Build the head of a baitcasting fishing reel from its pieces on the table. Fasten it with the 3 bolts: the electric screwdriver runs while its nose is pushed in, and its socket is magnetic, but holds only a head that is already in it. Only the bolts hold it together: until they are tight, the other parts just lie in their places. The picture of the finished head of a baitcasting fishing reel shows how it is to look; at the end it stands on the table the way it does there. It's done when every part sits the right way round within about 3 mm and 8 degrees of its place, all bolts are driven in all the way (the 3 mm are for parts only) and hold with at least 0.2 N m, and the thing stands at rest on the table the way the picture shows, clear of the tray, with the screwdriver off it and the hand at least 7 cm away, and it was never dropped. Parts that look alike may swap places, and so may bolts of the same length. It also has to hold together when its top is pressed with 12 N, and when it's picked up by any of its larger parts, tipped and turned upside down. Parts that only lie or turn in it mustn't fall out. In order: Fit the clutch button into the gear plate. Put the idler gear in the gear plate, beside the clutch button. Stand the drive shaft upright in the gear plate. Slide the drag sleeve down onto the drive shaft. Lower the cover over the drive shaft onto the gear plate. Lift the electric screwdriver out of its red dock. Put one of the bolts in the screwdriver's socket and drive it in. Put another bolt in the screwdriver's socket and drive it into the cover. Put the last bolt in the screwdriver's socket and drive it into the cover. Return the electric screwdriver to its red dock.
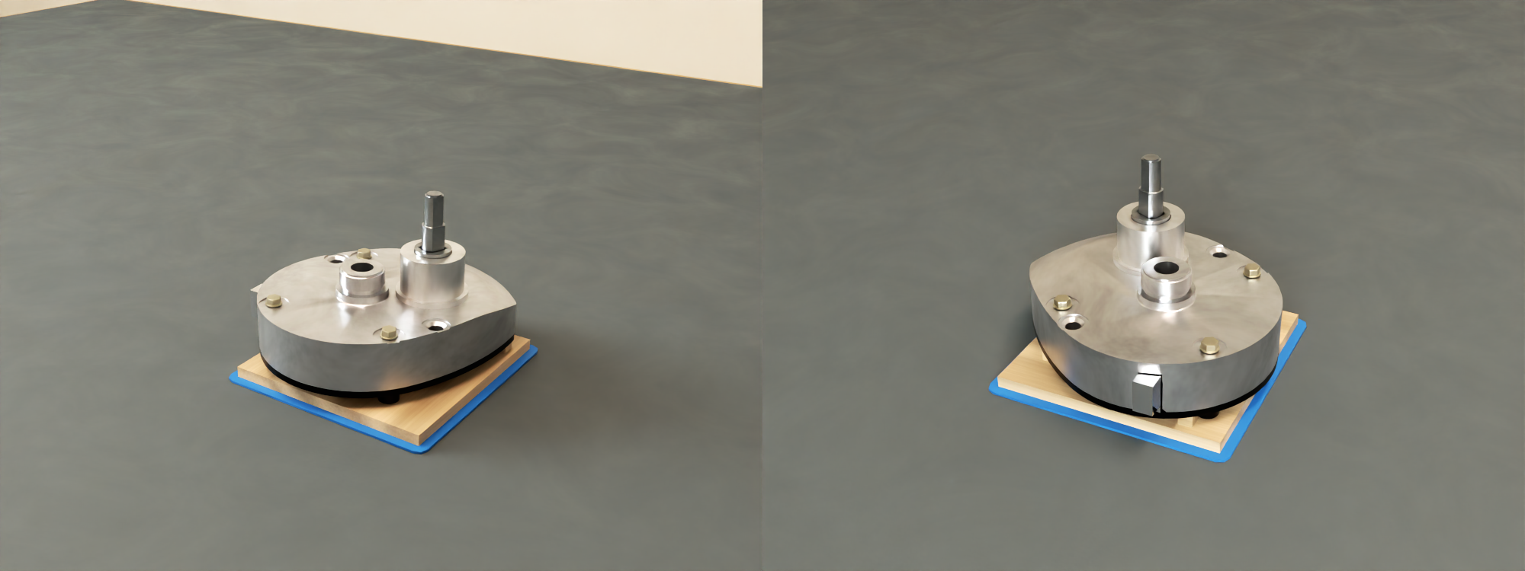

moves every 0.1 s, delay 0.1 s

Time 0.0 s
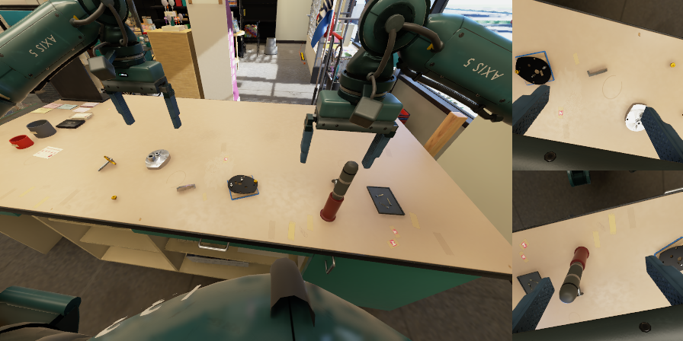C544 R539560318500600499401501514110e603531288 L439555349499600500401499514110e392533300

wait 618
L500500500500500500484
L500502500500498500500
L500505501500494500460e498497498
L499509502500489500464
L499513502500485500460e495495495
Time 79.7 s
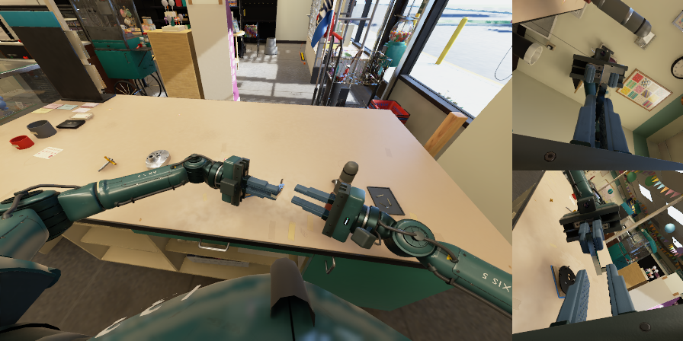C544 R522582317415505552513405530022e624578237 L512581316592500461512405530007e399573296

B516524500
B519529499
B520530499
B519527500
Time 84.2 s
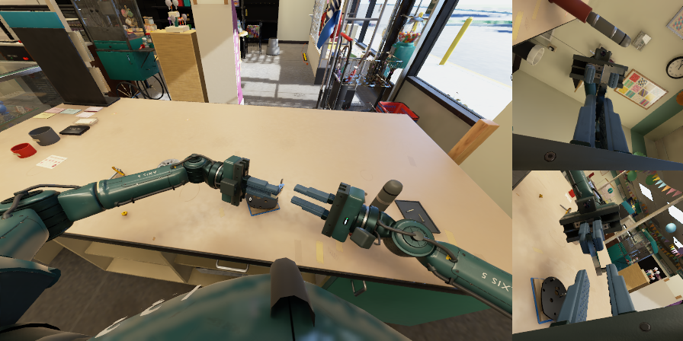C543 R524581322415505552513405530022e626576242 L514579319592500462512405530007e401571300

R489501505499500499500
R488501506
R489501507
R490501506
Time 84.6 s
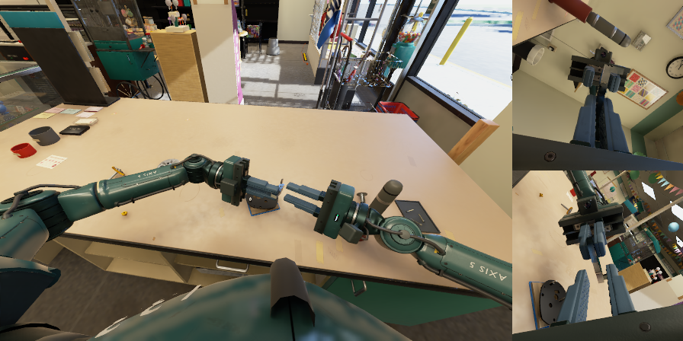C543 R519581324415507552511406531022e627571251 L514579319592500462512405530007e401571300

R493501504
R496500503
hold
hold
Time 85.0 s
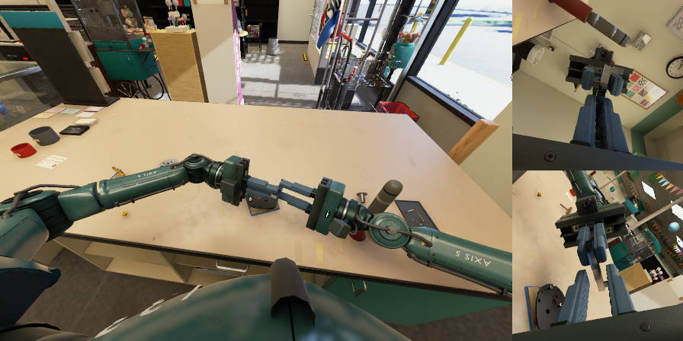C543 R516581326415507552511406531022e626568257 L514579319592500462512405530007e401571300

R500500500500500499478
hold
hold
hold
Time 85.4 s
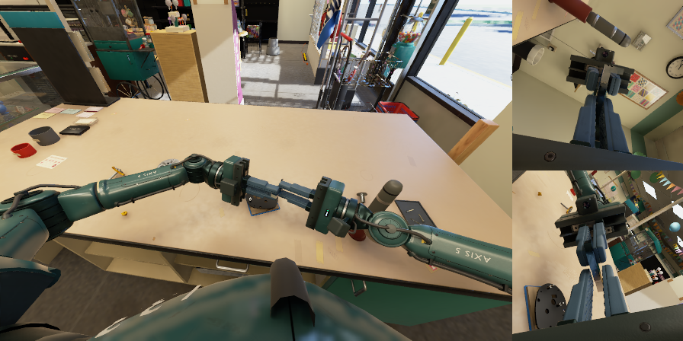C543 R516581326415507552511405531008e626566258 L514579319592500462512405530007e401571300

hold
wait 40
L500500500500500500515
L500500500500500500510
hold
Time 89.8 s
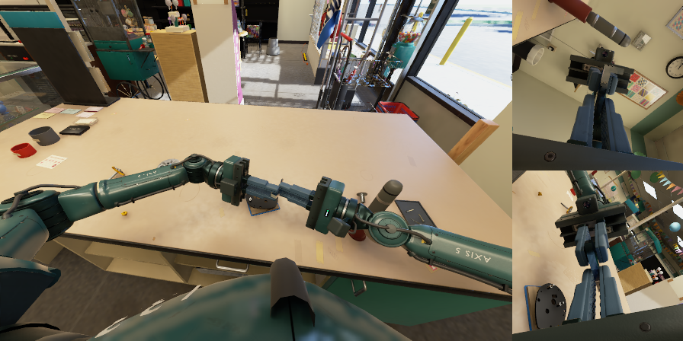C543 R516581326415508552510405531007e626566258 L514579319592500462512405530015e401571300

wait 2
L497500501
L494500502
L490500504
R499500500 L486499506
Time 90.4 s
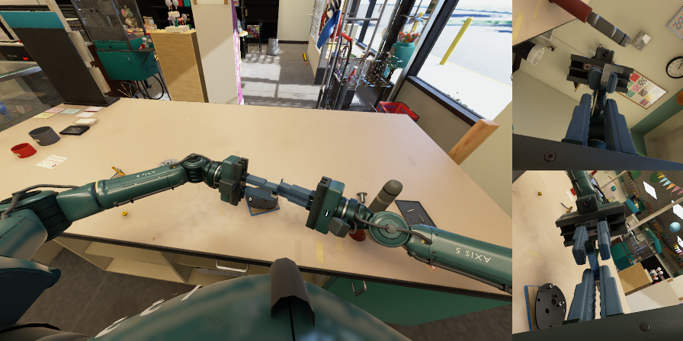C543 R516581326415508552510405531007e626566258 L513579320592500462512405530017e400571300

R497500501497502501500 L482500509503500500500
R497502504494505501500e500473521 L479502510506500500500
R498505507491509500500 L477504511510500499500
R498508510487512499500 L478504511515500498500
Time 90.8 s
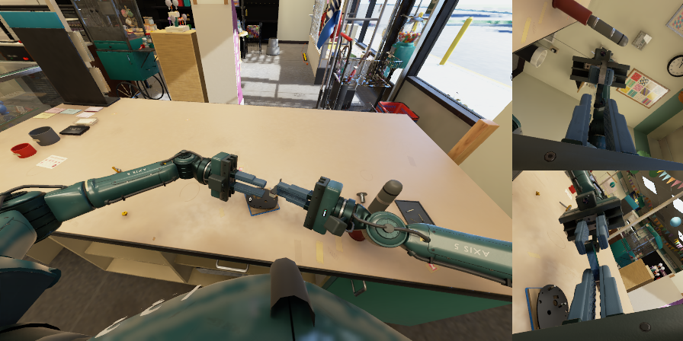C543 R515582327417509555513407534007e626560263 L506579323592501462512404526017e397569298

R497512512483515499500 L479505512521500498500
R495513514480518499500 L479506512526499498500
R495514514478519499500 L479507512528499498500
R495515513478519499500 L479507512529500498500
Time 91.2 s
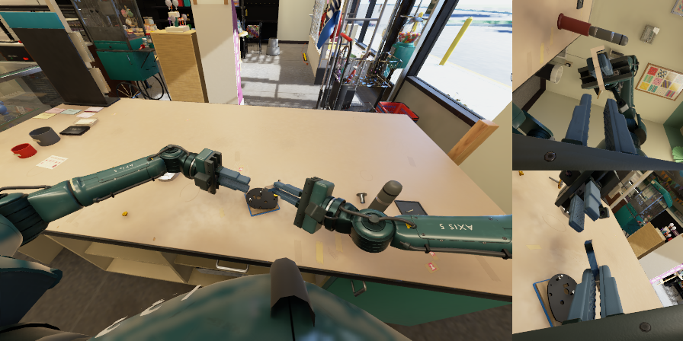C543 R514586332430524568522417552007e621549276 L496582328593510464509400496017e393568295

R495516512478519499500 L480508513529500498500
R494515512478520499500 L481507514529499498500
R493514511478520499500 L480507514530499498500
R494513510478519500500 L480507514530499498500
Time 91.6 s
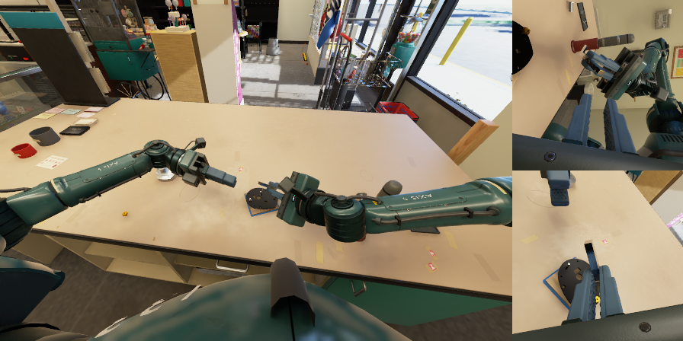C543 R511593337451548573538437567007e609543290 L487585334594521471506411455017e389566291

R495513510478519500500 L480507515529499497500
R495514509478520499500 L480506514529500497500
R494514509478520499500 L478507514530500498500
R494514508478519500500 L478506514529499498500
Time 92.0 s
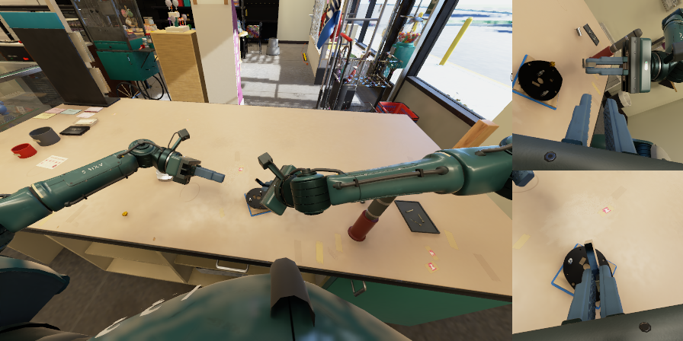C543 R509599342472572564558459570007e596539299 L479588340595527483503439421017e386566287

R494513508479519500500 L480505513528499498500
R493513507479519500500 L482504513527500498500e494499491
R493512508478520500500 L484504512524500498500
R493512508478519499500 L487503509519499498500
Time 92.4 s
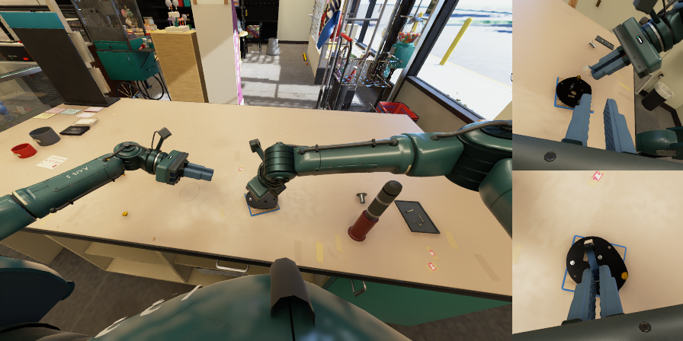C543 R506605346489589543577480560007e584539304 L470591346596529496503478403017e383566282

R492511507479518499500 L491502506513500499500
R492512506481518500500 L495501504508500500500
R494513505484515500500
R495514504487512500500 L500500500
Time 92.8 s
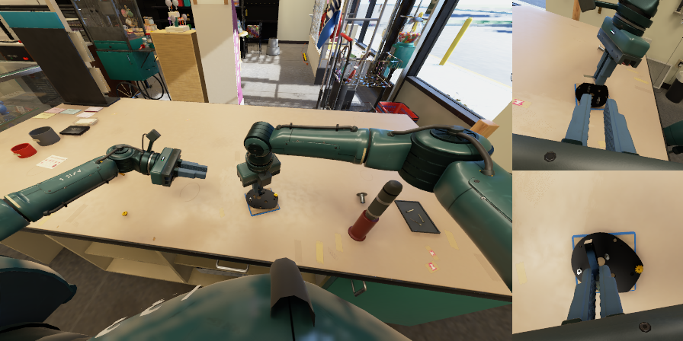C543 R503610349498599515592496540007e570544307 L466591349596527502503499400017e382567280

R497513503492508500500
R498511501496504500500
R499508500498502500500 L500500500
R500505501
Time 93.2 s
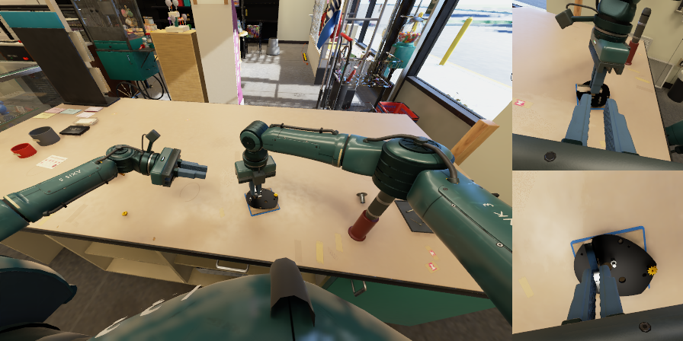C543 R501615350499600501596501528007e563548307 L466591349596527502503499400017e382567280

hold
R501501500
hold
R500500500
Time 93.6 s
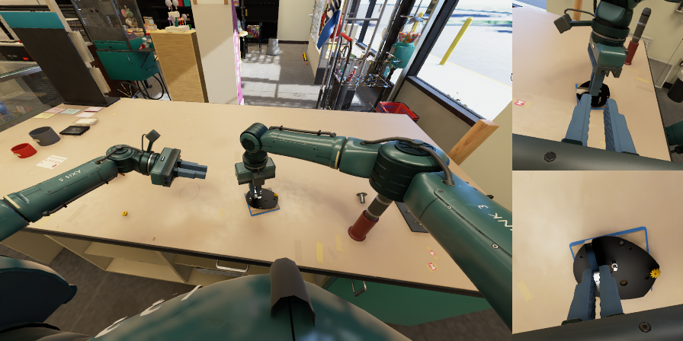C543 R501617350499600500596501527007e563549307 L466591349596527502503499400017e382567280

hold
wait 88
R500501500500500499500
R499502500
R499504500
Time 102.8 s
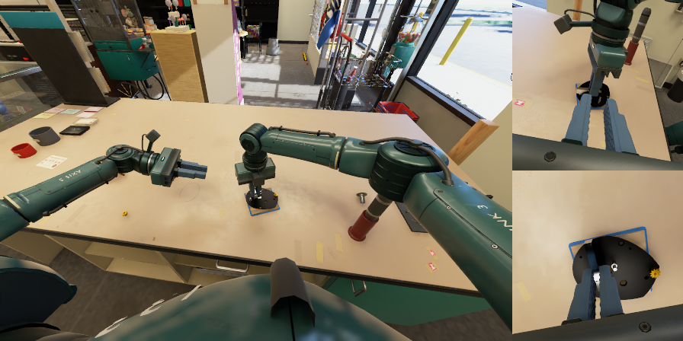C543 R501617350499600500596500527007e562549307 L466591349596527502503499400017e382567280

R500505500
R500504499
R499503499500500499500
R500503500
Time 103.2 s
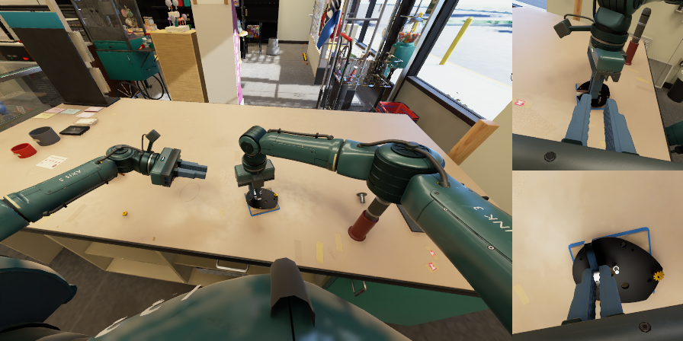C543 R501619350500600500596500527007e562550307 L466591349596527502503499400017e382567280

R500503500
R500503500
R500504500
R500500500
hold
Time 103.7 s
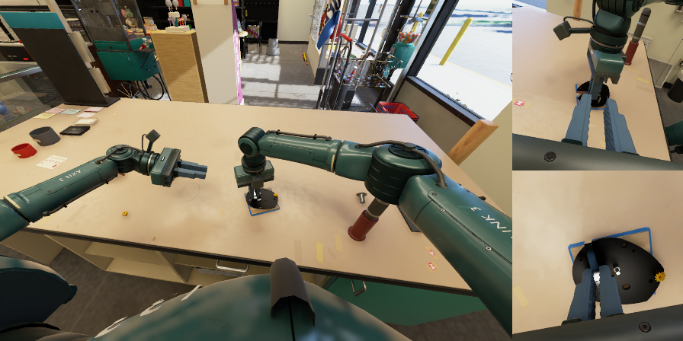C543 R501620350500600500596499527007e561551307 L466591349596527502503499400017e382567280

hold
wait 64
R500500500500500500515
R500500500500500500506
hold
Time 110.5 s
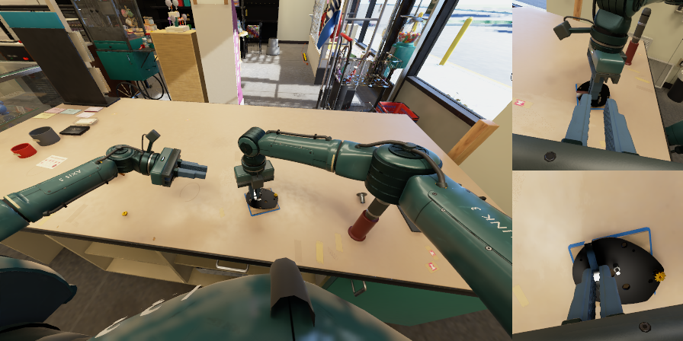C543 R501619350500600500596499527008e561551307 L466591349596527502503499400017e382567280

hold
hold
R501498500
R501495500
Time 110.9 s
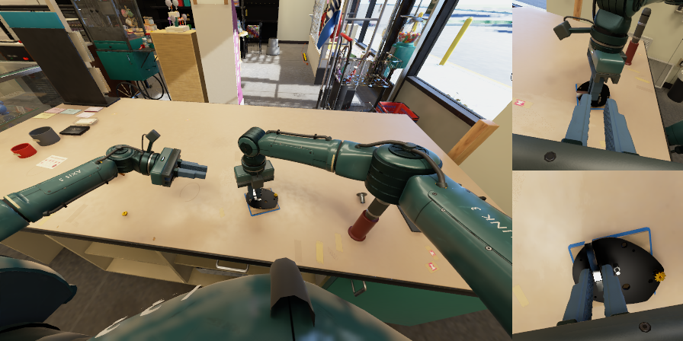C543 R501619350501600500596499528013e561551307 L466591349596527502503499400017e382567280

R500491500
R500488500
R499487500
R499488500
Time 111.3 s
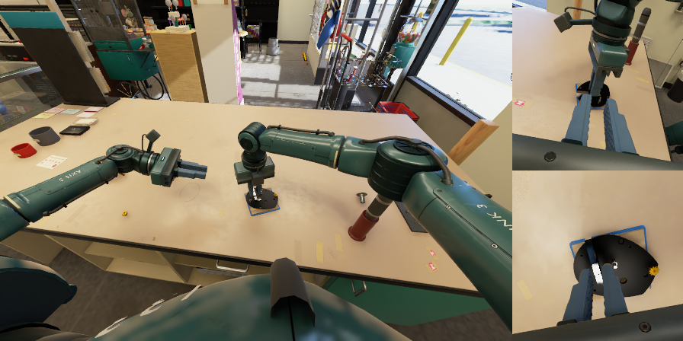C543 R501615350500600500596499527013e562549307 L466591349596527502503499400017e382567280

R500491500
R501494500
R500497500
hold
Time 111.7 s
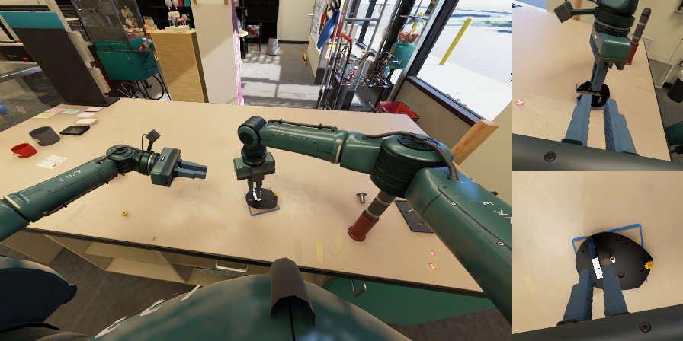C543 R501612350501600500596499527013e562547308 L466591349596527502503499400017e382567280

hold
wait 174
L500500500500500500505
L497501499500500502500
L493502499500500504507
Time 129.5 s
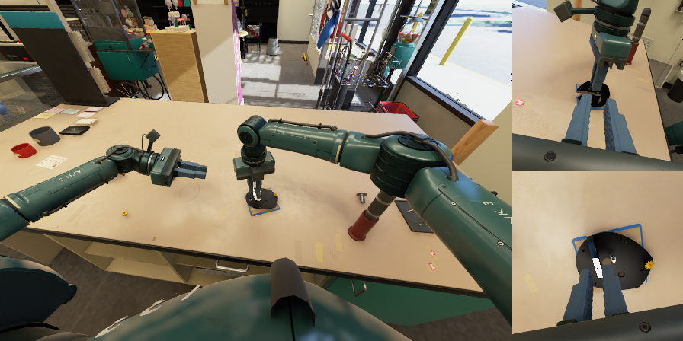C543 R501612350501600500596499527013e562547308 L466591349596527502503499400020e382567280

L486504497499499508500
L479507495498498513506
L470509493498498518500
L461512491497498523500
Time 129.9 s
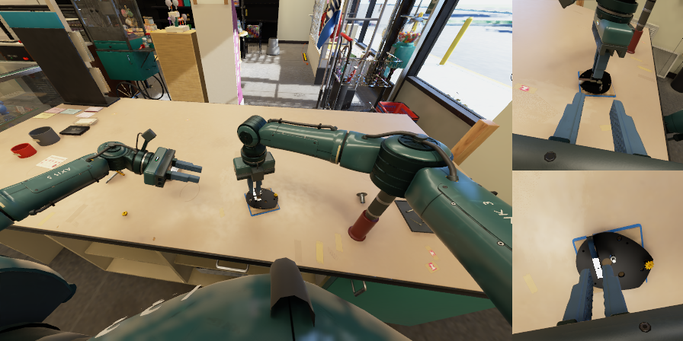C543 R501612350501600500596499527013e562547308 L460593348592539503504498400033e379562278

L455514489497497526500
L452514489497497527500
L451514489496497528500
L451514489496497528500
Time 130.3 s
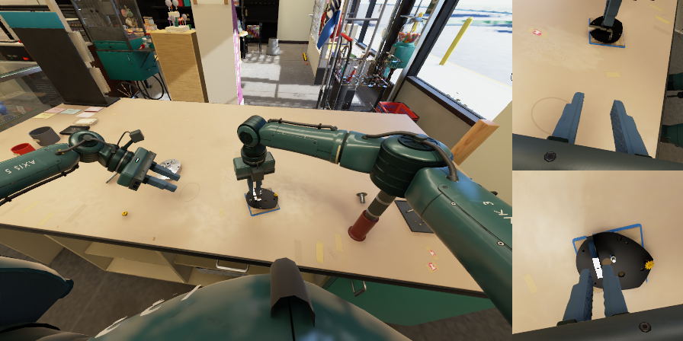C543 R501612350500600500596499527013e562547308 L441599344572569505510497401033e374551272

L451513488496497528500
L451512488496498528500
L452511489497498527500
L454512489497497525500
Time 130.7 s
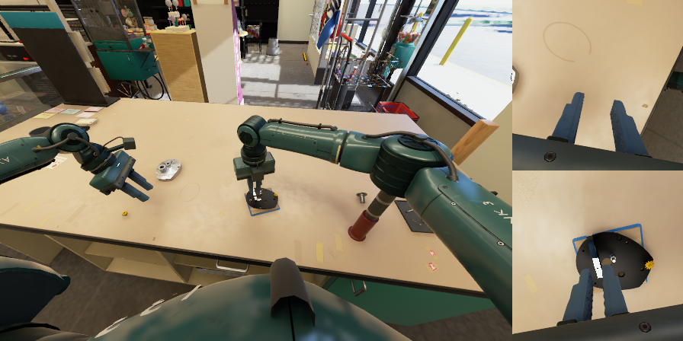C543 R501612350500600500596499527013e562547308 L420604339537593503515497401033e372544268

L461512491497498522500
L470513493498498517500
L480513495499499512500
L488513497499500507500
